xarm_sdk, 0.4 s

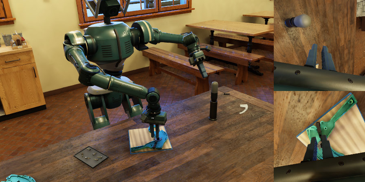R 522 -24 72, 1 0 -100, -76 -65 -1, 13. L 474 330 280, 58 0 -82, 74 -42 52, 13. Base. Camera 1376 -551 740, -81 43 -39, 49 87 -7
right.set_servo_cartesian([521.6, -24.5, 71.9, -179.6, -0.5, -49.8])
right.set_gripper_position(99)
left.set_servo_cartesian([474.2, 329.9, 279.8, 147.6, -14.3, 69.2])
left.set_gripper_position(99)
base.move(0.0, 0.0, 0.0)

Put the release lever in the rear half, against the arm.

right.set_servo_cartesian([521.6, -24.3, 71.9, -179.6, -0.6, -49.8])
left.set_servo_cartesian([474.0, 330.2, 279.4, 147.5, -14.3, 69.2])
left.set_gripper_position(104)
base.move(-1.3, 28.2, 0.0)
